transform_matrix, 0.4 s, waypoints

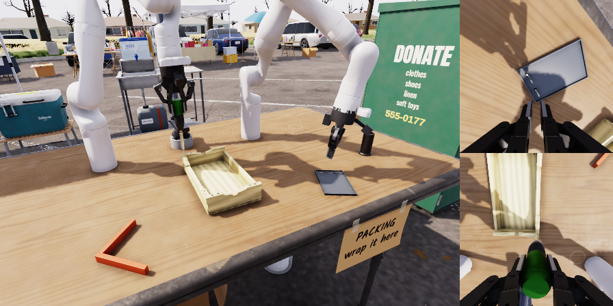R 245 -49 248, -2 2 -100, 0 -100 -2, 33. L 502 403 87, -1 -21 -98, 58 -80 16, 12. Camera 1073 -218 460, -83 35 -43, 41 91 -4
right matrix: 1.000 0.001 -0.022 0.245 0.001 -1.000 0.018 -0.049 -0.022 -0.018 -1.000 0.248; gripper: 0.033
left matrix: 0.817 0.577 -0.013 0.502 0.562 -0.800 -0.211 0.403 -0.132 0.165 -0.977 0.087; gripper: 0.012

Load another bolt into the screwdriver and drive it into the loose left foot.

right matrix: 1.000 0.000 -0.023 0.245 0.001 -1.000 0.019 -0.049 -0.023 -0.019 -1.000 0.248; gripper: 0.000
left matrix: 0.488 0.873 -0.014 0.518 0.872 -0.488 -0.040 0.420 -0.042 0.007 -0.999 0.066
